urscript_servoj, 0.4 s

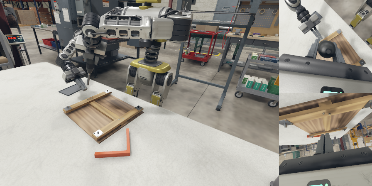R joints 45 49 -67 86 117 -54 101, 442 -129 104, 0 79 -61, -100 1 2, 2. L joints 87 22 -89 77 126 -73 -93, 447 -32 283, -33 -58 -75, -66 71 -26, 36. Torso joints 460. Base. Camera 857 522 481, -73 -49 -48, -58 82 4
servoj([0.7910, 0.8584, -1.1732, 1.4985, 2.0381, -0.9506, 1.7550]) # right
rq_move(251) # right
servoj([1.5233, 0.3790, -1.5448, 1.3435, 2.1995, -1.2757, -1.6276]) # left
rq_move(172) # left
set_torso([0.460])
set_base([0.000, 0.000, 0.0000])

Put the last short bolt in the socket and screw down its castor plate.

servoj([0.7857, 0.8036, -1.1339, 1.4897, 2.0834, -0.9437, 1.7348]) # right
rq_move(255) # right
servoj([1.5235, 0.3803, -1.5436, 1.3441, 2.2011, -1.2763, -1.6282]) # left
rq_move(195) # left
set_base([0.000, 0.000, 0.0001])
